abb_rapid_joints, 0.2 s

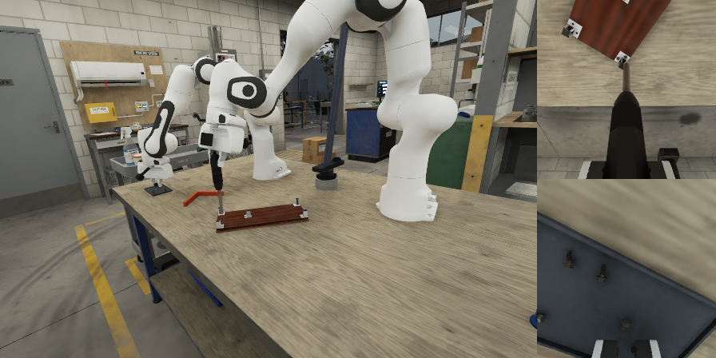R joints -11 36 -18 121 25 27 105, 543 -651 788, 1 1 -100, 45 -90 0, 12. L joints 28 12 10 121 -20 36 53, 545 -9 995, 27 -1 -96, 1 100 0, 28. Camera 923 667 1168, -62 -72 -30, -74 67 -7
T_ROB_R: MoveAbsJ [-10.8,35.6,-18.3,121.4,25.1,26.6,104.9], vmax, fine, tool0;
T_ROB_R: g_MoveTo 11.8;
T_ROB_L: MoveAbsJ [28.4,12.4,10.4,121.4,-20.1,35.6,52.9], vmax, fine, tool0;
T_ROB_L: g_MoveTo 28.3;

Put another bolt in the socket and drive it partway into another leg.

T_ROB_R: MoveAbsJ [-10.7,36.0,-18.3,121.5,25.6,26.2,105.6], vmax, fine, tool0;
T_ROB_L: MoveAbsJ [28.3,12.4,10.4,121.4,-20.1,35.7,52.9], vmax, fine, tool0;
T_ROB_L: g_MoveTo 0.0;
